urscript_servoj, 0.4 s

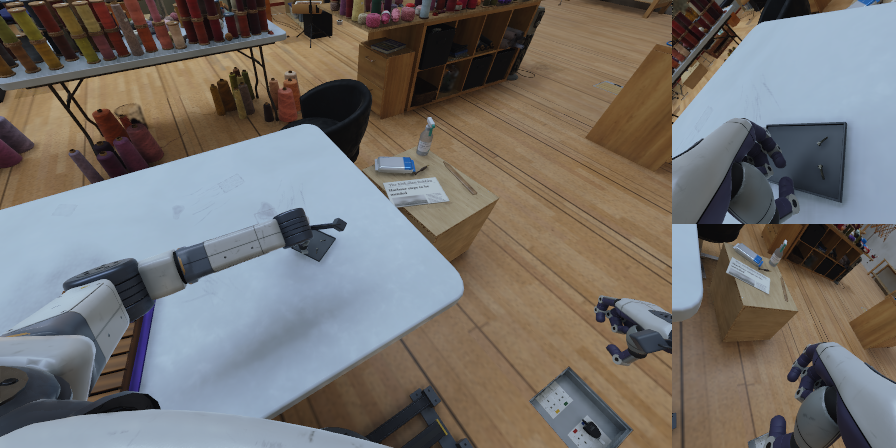R joints -26 53 23 118 50 -62 11, 421 -448 129, 0 0 -100, 100 0 0, 26, tips 16 18 107, 16 76 107, 6 44 75, -10 40 66, -21 39 59. L joints 39 37 -62 95 15 -76 76, 576 205 35, -1 0 -100, -94 -35 1, 3, tips 18 -33 106, 18 -61 108, 7 -43 74, -10 -41 66, -21 -39 60. Torso joints 735. Base. Head 12 49. Camera 126 16 683, 64 14 -76, 21 -98 0
servoj([-0.4472, 0.9189, 0.3954, 2.0604, 0.8750, -1.0854, 0.1953]) # right
rq_move(185) # right
set_thumb([0.016, 0.018, 0.107]) # right
set_index([0.016, 0.076, 0.107]) # right
set_middle([0.006, 0.044, 0.075]) # right
set_ring([-0.010, 0.040, 0.066]) # right
set_little([-0.021, 0.039, 0.059]) # right
servoj([0.6834, 0.6428, -1.0868, 1.6634, 0.2660, -1.3222, 1.3212]) # left
rq_move(246) # left
set_thumb([0.018, -0.033, 0.106]) # left
set_index([0.018, -0.061, 0.108]) # left
set_middle([0.007, -0.043, 0.074]) # left
set_ring([-0.010, -0.041, 0.066]) # left
set_little([-0.021, -0.039, 0.060]) # left
set_torso([0.735])
set_base([0.000, 0.000, 0.0000])
set_head([0.2112, 0.8620])

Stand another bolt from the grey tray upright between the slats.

set_thumb([0.017, 0.018, 0.107]) # right
set_middle([0.006, 0.044, 0.074]) # right
set_ring([-0.010, 0.041, 0.066]) # right
set_little([-0.021, 0.040, 0.060]) # right
servoj([0.7138, 0.7313, -1.1326, 1.6618, 0.4258, -1.0265, 0.9777]) # left
rq_move(249) # left
set_thumb([0.018, -0.034, 0.106]) # left
set_index([0.018, -0.059, 0.108]) # left
set_middle([0.007, -0.044, 0.074]) # left
set_ring([-0.010, -0.041, 0.065]) # left
set_little([-0.021, -0.040, 0.060]) # left
set_base([0.000, 0.000, -0.0001])
set_head([0.2087, 0.8620])
